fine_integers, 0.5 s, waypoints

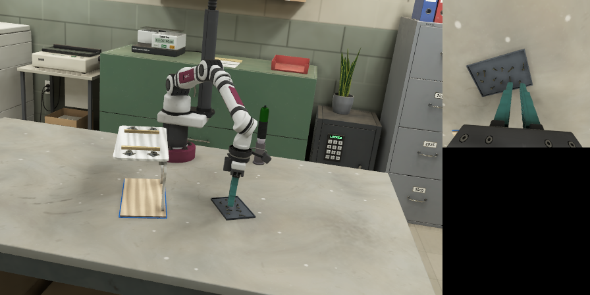R 436 304 46, 0 -7 -100, 98 17 -1, 16. Camera 1778 473 669, -94 -15 -32, -19 98 9
43570,30434,4647,19883,23679,-875,1561

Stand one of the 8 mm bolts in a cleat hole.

44479,31017,3647,20409,23064,-775,1561
